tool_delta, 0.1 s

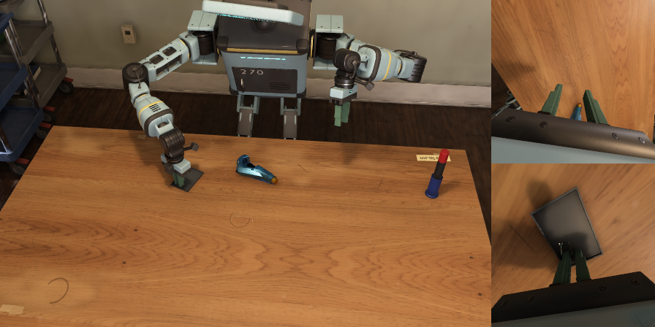R -293 1382 1357, 0 100 0, 75 0 -66, 10. L 295 1124 1382, -3 94 -35, -60 -30 -74, 40. Base. Camera 2157, -2 69 72, 100 3 0

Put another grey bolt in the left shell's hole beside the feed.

R500500500 L500500500
